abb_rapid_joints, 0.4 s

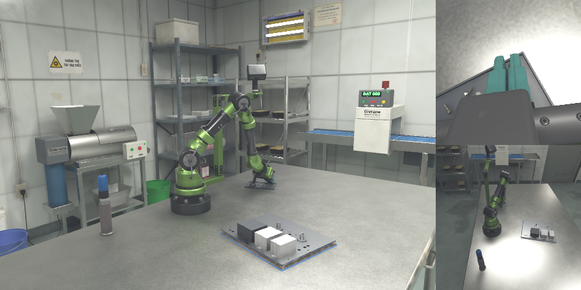R joints -51 39 21 127 -13 -38 2, 93 476 785, -6 80 -60, 100 8 0, 6. Camera 948 -901 1259, -65 74 -18, 75 66 -2
MoveAbsJ [-50.9,39.1,21.3,127.3,-13.0,-38.4,2.3], vmax, fine, tool0;
g_MoveTo 6.1;

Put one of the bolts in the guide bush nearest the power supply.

MoveAbsJ [-37.3,33.6,28.2,128.9,-31.4,-24.5,10.5], vmax, fine, tool0;
g_MoveTo 0.0;
